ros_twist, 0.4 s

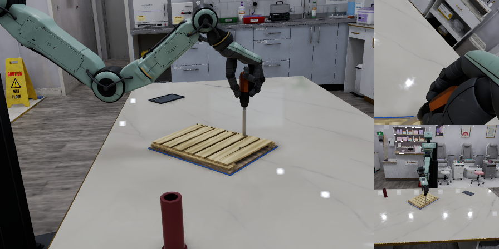R 778 142 167, 3 -2 -100, 87 49 1, 19, tips 21 37 148, 32 73 149, 9 76 149, -14 52 67. Base. Camera 870 -999 445, -23 92 -32, 97 22 -5

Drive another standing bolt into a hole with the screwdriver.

twist: {linear: {x: 0.000, y: 0.000, z: 0.000}, angular: {x: 0.00, y: 0.00, z: 0.00}}
gripper: {position: 0.001}
thumb: {thumb_x: 0.000, thumb_y: 0.000, thumb_z: 0.000}
index: {index_x: 0.000, index_y: 0.000, index_z: 0.000}
middle: {middle_x: 0.000, middle_y: 0.000, middle_z: 0.000}
ring: {ring_x: 0.000, ring_y: 0.000, ring_z: 0.000}
cmd_vel: {linear: {x: 0.000, y: 0.000}, angular: {z: 0.000}}
